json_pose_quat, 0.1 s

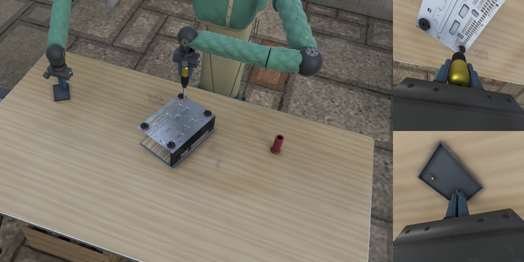R 686 -653 16, 0 0 -100, 1 -100 0, 2. L 627 -30 265, 0 0 -100, 0 -100 0, 37. Base. Camera 1972 364 1554, -62 -15 -77, -31 95 7
{"right": {"position": [0.686, -0.653, 0.016], "rotation": [0.002, -1.000, -0.005, 0.001], "gripper": 0.002}, "left": {"position": [0.627, -0.030, 0.265], "rotation": [0.001, -1.000, 0.000, 0.001], "gripper": 0.037}, "base": [0.000, 0.000, 0.000]}

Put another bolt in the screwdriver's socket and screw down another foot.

{"right": {"rotation": [0.001, -1.000, -0.005, 0.000], "gripper": 0.005}, "left": {"position": [0.627, -0.030, 0.260], "rotation": [0.000, -1.000, 0.000, 0.002], "gripper": 0.001}}
